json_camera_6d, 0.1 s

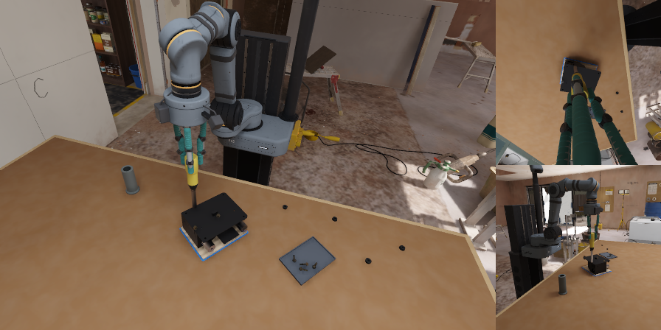R -151 -7 699, -8 77 63, -9 -63 77, 34. Base. Camera 704, 8 -77 -63
{"arm": {"position": [-0.151, -0.007, 0.699], "rotation": [-0.993, -0.008, -0.120, -0.088, -0.632, 0.770], "gripper": 0.034}, "base": [0.000, 0.000, 0.000]}

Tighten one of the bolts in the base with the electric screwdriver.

{"arm": {"position": [-0.152, -0.004, 0.701], "rotation": [-0.993, -0.009, -0.120, -0.087, -0.633, 0.769], "gripper": 0.000}, "base": [0.000, 0.000, 0.000]}
